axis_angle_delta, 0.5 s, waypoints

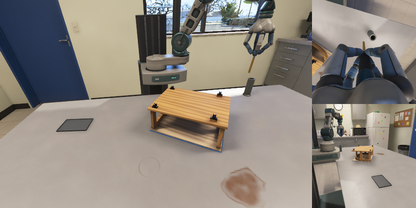R 283 528 283, 1 1 -100, 55 83 2, 17, tips 0 -18 155, 18 0 155, 0 18 155, -17 0 155. Base. Camera 1024 -125 448, -86 10 -51, 14 99 -4

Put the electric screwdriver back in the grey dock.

position: -0.6 5.2 -3.1; rotation: 0.10 0.01 0.99 8.9; gripper: 0.1; thumb: 0.1 1.9 -1.2; index: -3.1 -0.5 -2.1; middle: 0.3 -3.1 -2.2; ring: 3.0 -0.5 -2.1
base: 0.0 0.0 0.0
